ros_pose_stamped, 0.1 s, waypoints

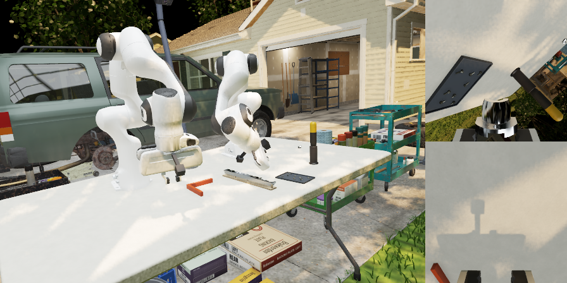R 570 -432 160, -13 4 -99, -26 -97 0, 24. L 502 79 124, -9 79 -60, -67 40 62, 30. Camera 1389 -882 447, -78 60 -19, 62 78 -8
right_pose: {position: {x: 0.5699, y: -0.4317, z: 0.1597}, orientation: {x: -0.989, y: 0.130, z: 0.066, w: 0.011}}
right_gripper: {position: 0.0241}
left_pose: {position: {x: 0.5018, y: 0.0793, z: 0.1237}, orientation: {x: -0.343, y: 0.826, z: 0.429, w: 0.125}}
left_gripper: {position: 0.0304}

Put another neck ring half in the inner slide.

right_pose: {position: {x: 0.5699, y: -0.4315, z: 0.1598}, orientation: {x: -0.989, y: 0.130, z: 0.066, w: 0.011}}
left_pose: {position: {x: 0.5123, y: 0.0600, z: 0.1209}, orientation: {x: -0.421, y: 0.768, z: 0.438, w: 0.204}}
left_gripper: {position: 0.0246}
